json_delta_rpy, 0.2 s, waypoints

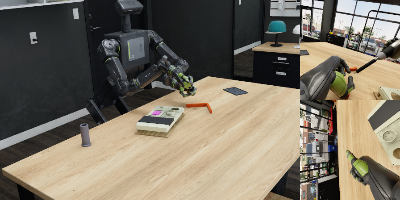R 719 -198 223, 89 45 6, 36 -63 -69, 0, tips 66 95 80, 22 39 76, 5 34 72, -11 33 71, -29 43 75. L 600 -95 72, 64 -57 -52, -76 -58 -30, 2, tips 17 -35 106, 18 -59 107, 6 -44 72, -10 -40 65, -21 -39 59. Base. Camera 1712 -1724 731, -62 71 -32, 76 64 -6

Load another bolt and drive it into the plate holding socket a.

{"right": {"position": {"x": -3.9, "y": -16.8, "z": 14.0}, "rotation": {"roll": -4.3, "pitch": -2.1, "yaw": 0.0}, "thumb": {"thumb_x": -1.8, "thumb_y": 0.5, "thumb_z": -0.1}, "index": {"index_x": 0.4, "index_y": 1.9, "index_z": -4.2}, "middle": {"middle_x": 0.4, "middle_y": 2.1, "middle_z": -5.8}, "ring": {"ring_x": -0.1, "ring_y": 1.4, "ring_z": -3.6}, "little": {"little_x": -0.1, "little_y": -0.2, "little_z": -1.3}}, "left": {"position": {"x": -8.8, "y": -5.2, "z": -2.4}, "rotation": {"roll": 0.5, "pitch": 2.5, "yaw": -1.6}, "grip": 0.01, "thumb": {"thumb_x": 0.1, "thumb_y": -0.4, "thumb_z": 0.0}, "index": {"index_x": -0.1, "index_y": 1.1, "index_z": -0.2}, "middle": {"middle_x": 0.3, "middle_y": -0.2, "middle_z": 1.4}, "ring": {"ring_x": 0.0, "ring_y": 0.0, "ring_z": 1.8}, "little": {"little_x": 0.1, "little_y": 0.0, "little_z": 0.3}}}
